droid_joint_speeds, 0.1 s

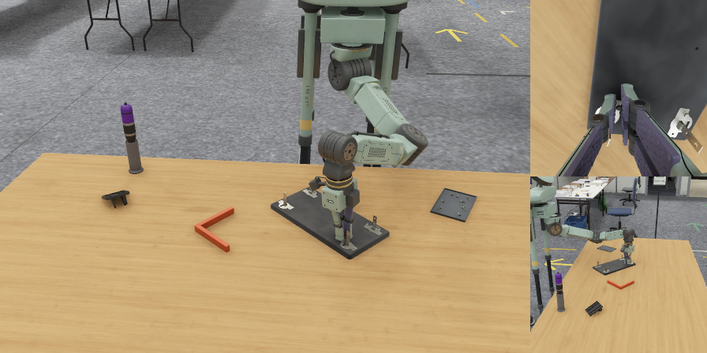R joints -32 70 65 84 -61 -116 -97, 802 -29 34, -1 10 -99, -83 56 7, 6. Torso joints 614. Base. Camera 1841 -114 788, -86 -9 -50, -10 99 -1

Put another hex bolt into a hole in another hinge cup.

[-0.02, -0.02, 0.01, 0.02, 0.01, 0.01, 0.00, 1.00, 0.000, 0.000, 0.000, 0.00]
